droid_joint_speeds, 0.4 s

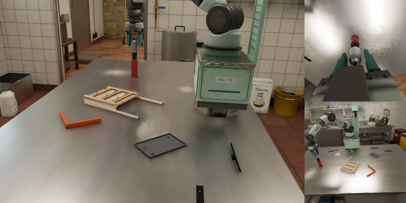R joints 36 51 -9 77 8 53 -126, 438 -417 195, -1 0 -100, 98 -19 -1, 54. Camera 167 1158 469, 9 -93 -36, -99 -11 3

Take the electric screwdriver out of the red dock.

[0.02, 0.11, 0.03, 0.02, 0.00, -0.14, -0.01, 0.43]
